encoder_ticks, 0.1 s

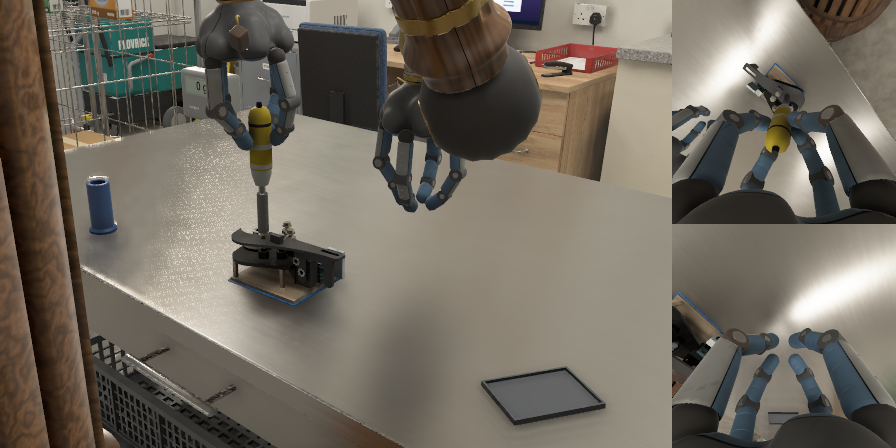R joints 52 29 -62 87 26 -101 121, 665 -345 107, -1 0 -100, -34 -94 0, 28, tips 0 -24 179, 23 0 179, 0 23 179, -24 0 179. L joints 17 53 -86 102 55 -95 49, 542 -121 228, 0 -10 -100, -85 52 -5, 18, tips 0 20 177, 24 -14 176, -10 -17 174, -12 12 173. Torso joints 512. Base. Camera -404 -375 488, 92 14 -37, 15 -99 1
2643,2383,1348,3042,2346,897,3423,28,0,-24,179,23,0,179,0,23,179,-24,0,179,2243,2649,1066,3210,2669,972,2606,18,0,20,177,24,-14,176,-10,-17,174,-12,12,173,512,0,0,2048

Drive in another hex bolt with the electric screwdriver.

2643,2383,1348,3042,2346,897,3424,27,0,-24,179,24,0,179,0,23,179,-24,0,178,2243,2647,1065,3208,2668,974,2605,3,0,1,165,-10,0,154,1,7,159,10,1,159,513,0,0,2048
